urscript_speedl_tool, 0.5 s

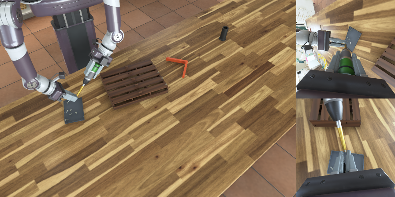R -355 931 765, 59 78 22, 50 -14 -85, 9. L -267 837 833, -56 70 -44, 66 70 28, 33. Base. Camera 1022, 1 77 63, 100 -1 0

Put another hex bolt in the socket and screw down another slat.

speedl(in_tool([0.093, -0.023, 0.064, 0.06, -0.05, 0.04]), a=5) # right
rq_move(229) # right
speedl(in_tool([-0.012, 0.067, -0.110, -0.22, 0.14, -0.06]), a=5) # left
rq_move(251) # left
set_base([0.000, 0.000, 0.000])
